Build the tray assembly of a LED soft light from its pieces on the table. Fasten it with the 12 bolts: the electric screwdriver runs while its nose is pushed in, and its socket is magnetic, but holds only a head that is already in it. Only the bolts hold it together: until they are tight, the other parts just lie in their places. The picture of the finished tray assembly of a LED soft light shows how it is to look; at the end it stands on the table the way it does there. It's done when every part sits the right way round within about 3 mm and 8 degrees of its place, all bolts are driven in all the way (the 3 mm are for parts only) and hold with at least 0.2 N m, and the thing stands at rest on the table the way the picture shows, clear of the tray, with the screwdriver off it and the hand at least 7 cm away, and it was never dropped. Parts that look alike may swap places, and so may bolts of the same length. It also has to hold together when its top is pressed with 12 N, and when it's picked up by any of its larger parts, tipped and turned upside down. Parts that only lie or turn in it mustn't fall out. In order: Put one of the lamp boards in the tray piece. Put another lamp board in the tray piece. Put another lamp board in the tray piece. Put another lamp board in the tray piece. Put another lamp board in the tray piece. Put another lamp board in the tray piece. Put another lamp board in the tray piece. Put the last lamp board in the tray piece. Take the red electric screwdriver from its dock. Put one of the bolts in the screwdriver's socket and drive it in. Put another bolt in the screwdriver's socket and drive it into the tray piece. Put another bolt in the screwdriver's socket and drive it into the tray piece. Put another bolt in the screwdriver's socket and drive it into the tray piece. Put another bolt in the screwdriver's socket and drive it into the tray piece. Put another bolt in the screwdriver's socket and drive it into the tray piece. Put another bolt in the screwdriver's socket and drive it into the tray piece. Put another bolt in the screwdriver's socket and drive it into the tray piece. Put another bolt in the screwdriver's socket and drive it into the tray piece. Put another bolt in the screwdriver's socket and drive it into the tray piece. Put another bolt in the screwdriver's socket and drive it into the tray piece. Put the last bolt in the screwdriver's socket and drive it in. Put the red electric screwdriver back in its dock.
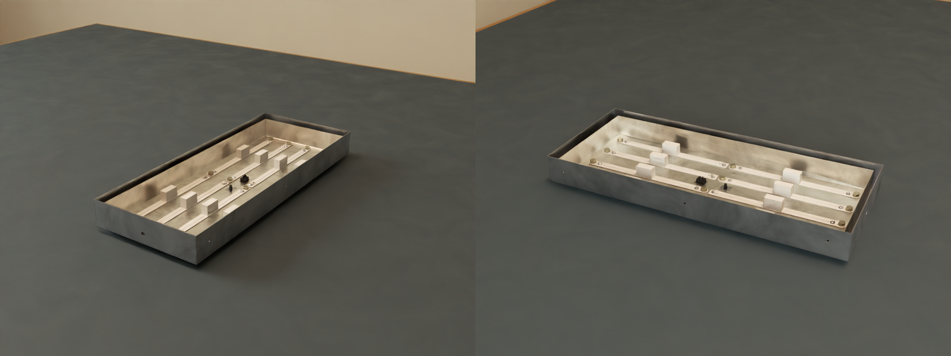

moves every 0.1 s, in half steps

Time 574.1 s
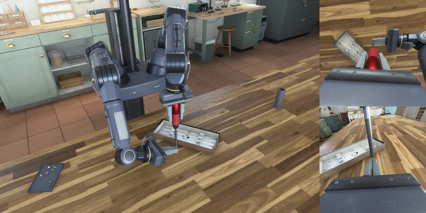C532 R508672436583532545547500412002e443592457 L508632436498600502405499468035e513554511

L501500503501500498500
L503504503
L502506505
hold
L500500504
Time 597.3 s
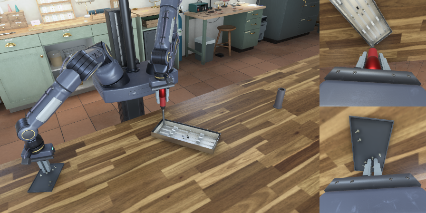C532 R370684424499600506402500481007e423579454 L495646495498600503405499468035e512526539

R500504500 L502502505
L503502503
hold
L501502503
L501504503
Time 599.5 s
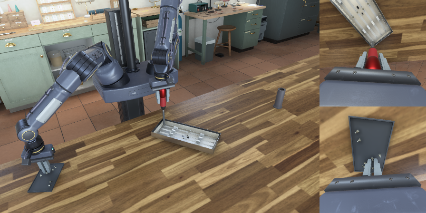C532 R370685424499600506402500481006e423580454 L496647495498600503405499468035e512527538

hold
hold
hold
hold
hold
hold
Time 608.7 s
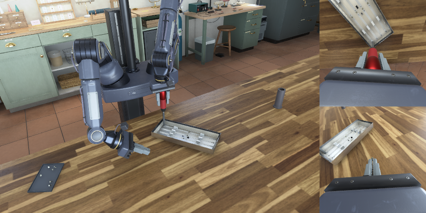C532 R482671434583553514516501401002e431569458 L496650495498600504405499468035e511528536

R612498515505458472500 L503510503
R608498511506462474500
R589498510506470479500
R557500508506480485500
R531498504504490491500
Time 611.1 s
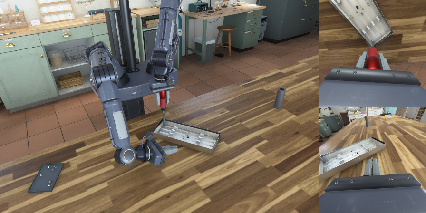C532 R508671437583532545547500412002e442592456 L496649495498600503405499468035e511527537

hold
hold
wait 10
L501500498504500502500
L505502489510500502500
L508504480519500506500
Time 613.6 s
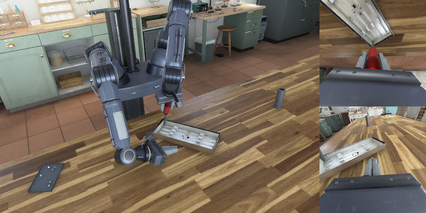C532 R508671437583532546548500412002e442592456 L500648482487591540405500468035e518545518

L509444463486500497500
L516446435483500495500
L519456415479500494500
L521462405477500493500
L521464401475500492500
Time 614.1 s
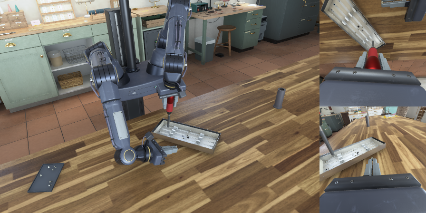C532 R508671437583532546548500412002e442592456 L504635464491597524405499468035e517544519

L522466399475500492500
L522470399477500493500
L521478411479500494500
L516486433483500495500
L509496456488500497500
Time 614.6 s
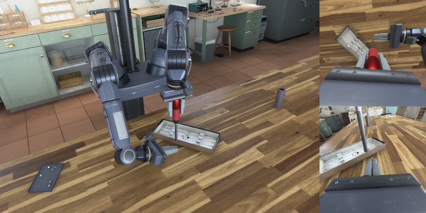C532 R508672437583532546548500412002e442592456 L509629441497600507405499468035e514552512

L504512480494500498500
L500516494
L499506502498500499500
hold
L500496504
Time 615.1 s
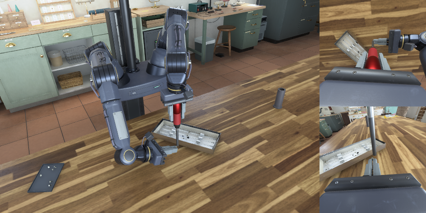C532 R508671437583532546548500412002e442592456 L510631436499600503405500468035e514555511

hold
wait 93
L498500506
L494502509502500501500
L494502509
L497504507
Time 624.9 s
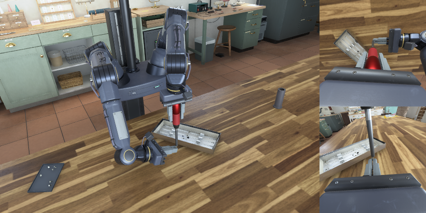C532 R508671437583532546548500412002e442592456 L509632437498600504405499468035e513555511

L498502504
L501500503
L501500503500510500500
L500502504500522500500
L500500504500542500500
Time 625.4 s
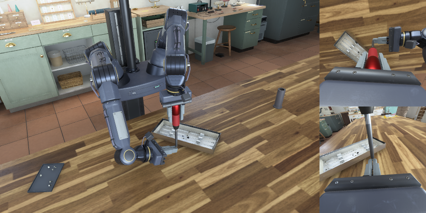C532 R508672437583532546548500412002e442592456 L509634437498600504403499476035e513555511

L502500505500562500500
L502500505500578500500
L500500504500586500500
L501500503500592500500
L501500503500594500500
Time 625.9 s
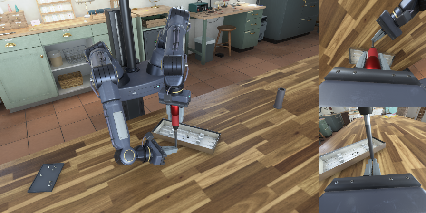C532 R508672437583532546548500412002e442592456 L509634437501600504411500546035e516555511

L500500500500590500500
L500500500500584500500
L500498500499548502500
L502496501499500502500
L501496503499462502500
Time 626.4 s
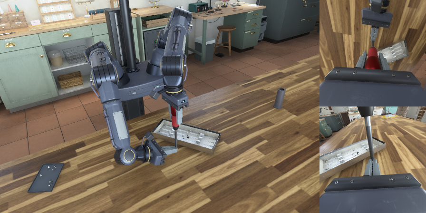C532 R508671437583532546548500412001e442592456 L509634437503600503445499584035e518556511

L498496504498438499500
L498496506498420499500
L497496503500410500500
L499498502500410500500
L498498504500410500500
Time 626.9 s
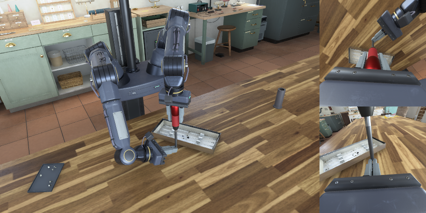C532 R508671437583532546548500412002e442592456 L509634437501600505404499528035e515556510

L498498504498410499500
L498496504498412499500
L501496503500442500500
L502494501500478500500
hold
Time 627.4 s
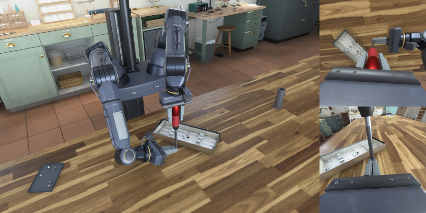C532 R508671437583532546548500412001e442592456 L508634437498600504405499469035e513556510

L501494503
R498498504 L501494503498500499500
hold
hold
hold
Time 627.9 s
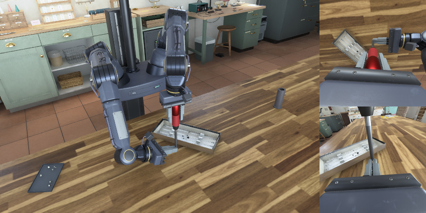C532 R508671437583532545548500412001e442592456 L508634437498600504405499469035e513556510

hold
hold
hold
hold
hold
hold
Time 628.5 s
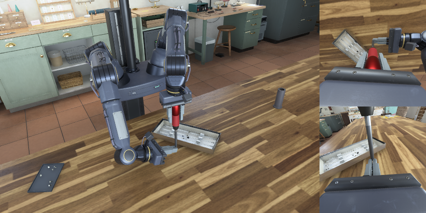C532 R508671437583532545548500412001e442592456 L508634437498600504405499469035e513555510

hold
hold
hold
hold
hold
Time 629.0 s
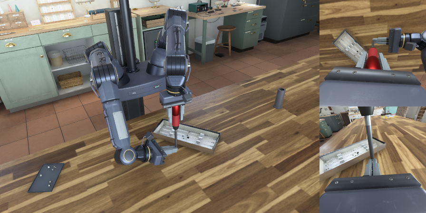C532 R508671437583532545548500412001e442592456 L508634437498600504405499469035e513556510

hold
hold
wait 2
L501498503
R501500503498500499514 L501500503
R501498503498500499508
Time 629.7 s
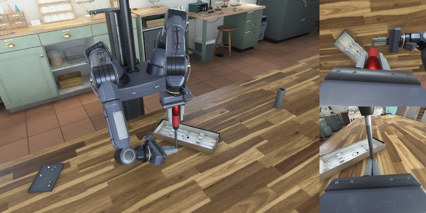C532 R508672437583532545548500412002e442592456 L508634437498600504405499469035e513555510

hold
hold
L500494504
L500480506
L494470515
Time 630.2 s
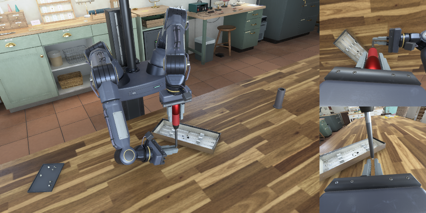C532 R508671437583532545548500412010e442592456 L508632438498600504405500469035e513555511

L485478542
R497498503499500502500 L475496572
R484498502498504506500 L469504591
R466498499496510509500e491468501 L469504598
R439500497494518515500 L473506599
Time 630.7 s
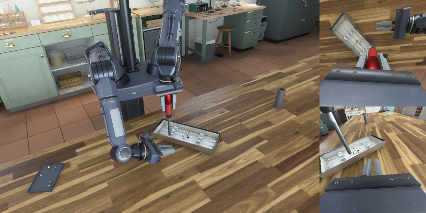C532 R503672437584537540543500410010e441588456 L501632458498600503405499469035e513539523

R416502494492524520500 L474510602
R403502493492526525500 L474510602502500501500
R395502494491528527500e468432511 L475510604
R395500492493528527500 L475508598
R400496492495528528500 L478510586
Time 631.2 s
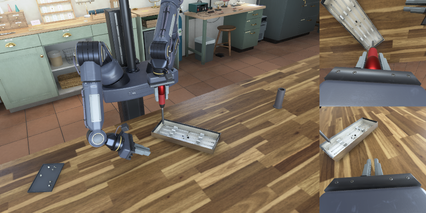C532 R476672434580558516519501402010e431570458 L494636484498600504405499469035e513527537

R395498492496530531500 L485520559
R396500496497528529500 L492532529
R394502496499528530500e486458518 L498536510
R389500496501530530500 L501534503
R390496499502530531500 L502520501
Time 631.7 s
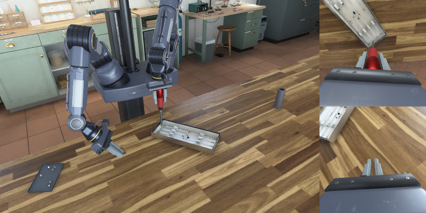C532 R450672432565576496494501400010e425556463 L493644490498600504405499469035e511527536

R387498502505530530500 L501510503
R387500502505530530500e497480512 L501502503
R387504502507530531500 L501504503
R390504501509530530500
R388504500512532529500
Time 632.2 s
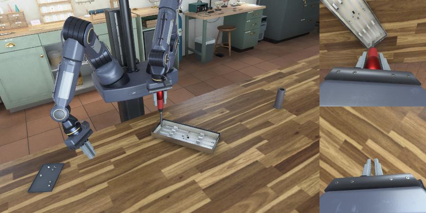C532 R417673432536592487462501407010e423551466 L493646490498600504405499469035e511528535

R386502499512530529500e513512495
R387500502513530527500
R388498500515530526500
R386498499517532526500
R387498495520532525500e518554473
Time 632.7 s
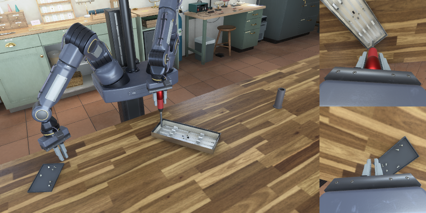C532 R386673431509599494437501422010e425557463 L493646490498600504405499469035e511528535

R399500494519528523500
R418508495516524519500
R442518498510518513500
R470528501505510509500
R487532501
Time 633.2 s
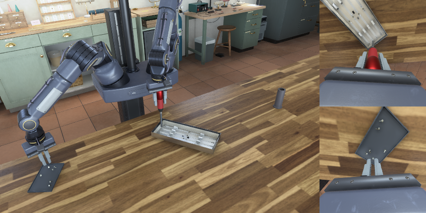C532 R370678429496600505425500434010e425571457 L493646490498600504405499469035e511528535

R499522502
hold
hold
hold
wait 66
R499500502
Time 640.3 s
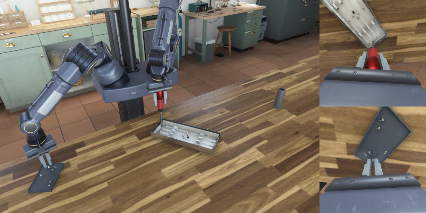C532 R369680429496600505425500434010e424573456 L493646490498600504405499469035e511528535

R499508502
R499516502500498500500 L499498502
R499516502 L499500502
R499512502
R501508503 L501502503
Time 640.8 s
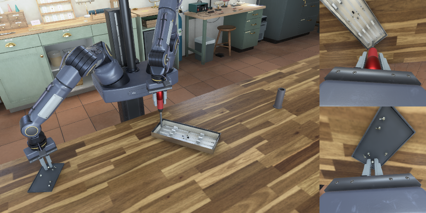C532 R369684429496600505425500433010e423575455 L492646489498600504405499469035e510529535

R503504503 L504502502
L504502502
R501500503 L501502503
L501500503
hold
hold
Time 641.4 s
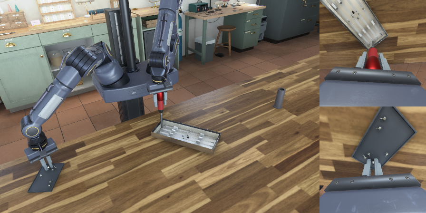C532 R369685429496600505425500433010e423576455 L493648489498600504405499469035e510529534

hold
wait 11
R502500501 L498498504
R502500501500500500491
hold
L501500503
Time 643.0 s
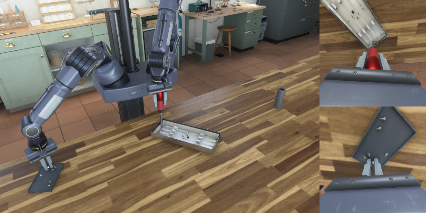C532 R369685429496600505425500433010e423576455 L492648490498600504405499469035e510529534

L501502503
hold
L501500503
hold
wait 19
R502492501 L501504503
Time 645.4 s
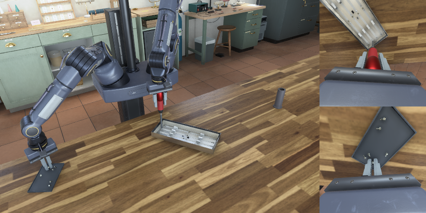C532 R369685429496600505425500433006e423576455 L492648490498600504405499469035e510529534

R502482501 L501508503
R497478490 L501510503
R497486475e502512496 L501510503
R498500473 L498510504
R500512483
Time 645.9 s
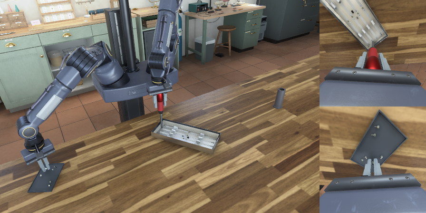C532 R369683424496600505425501433006e424576455 L492649490498600504405500469035e510530533

R500514494 L501508503
R501508498498500499514 L503508503
R502504501498500499504
L501508503
R501498503
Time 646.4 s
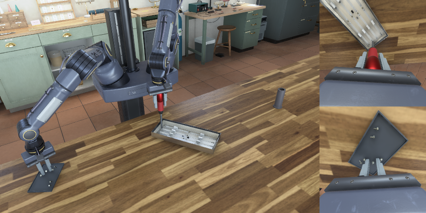C532 R369685423496600504426500433012e423578454 L493649490498600504405499469035e510530532

hold
hold
hold
hold
L499506502
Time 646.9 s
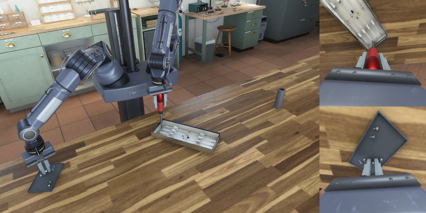C532 R369685423496600504425500433010e423578454 L492649489498600504405499469035e510530532

hold
L498506504
hold
R501498503500500500503 L501506503
R498490504
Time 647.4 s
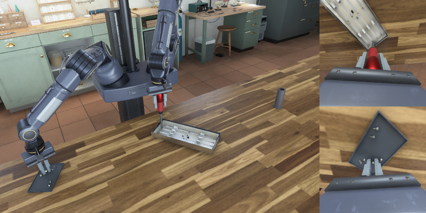C532 R369685423497600505425500433010e423578454 L492650490498600504405500469035e510530532

R498480506
R494478510
R488484519500500500503 L501506503
R487492516500500500495
R494496509
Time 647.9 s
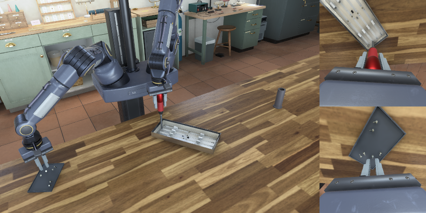C532 R367681426497600504425500433014e422575455 L492650490498600504405500469035e510530532

L500506500
R501498503500500500504
hold
L501506503
hold
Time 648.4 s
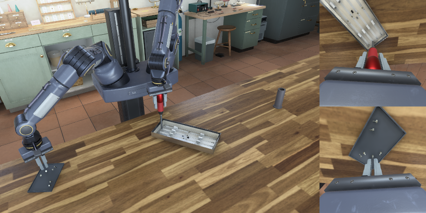C532 R367681426497600505425501433007e422575455 L492650489498600504405500469035e510530532

L501504503
hold
hold
hold
L499506502
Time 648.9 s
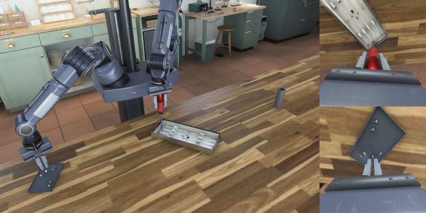C532 R367681426497600505425501433007e422575455 L493650489498600504405500468035e510530532

hold
hold
hold
L501506503
hold
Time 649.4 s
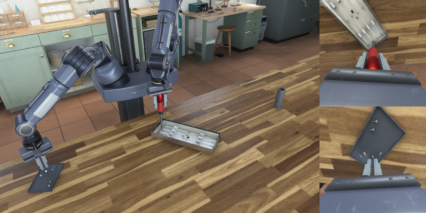C532 R367681426497600505425501433007e422575455 L492650489498600504405500469035e510530532

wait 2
L499506502
L498502504
L500494504
L500494504
L500498504
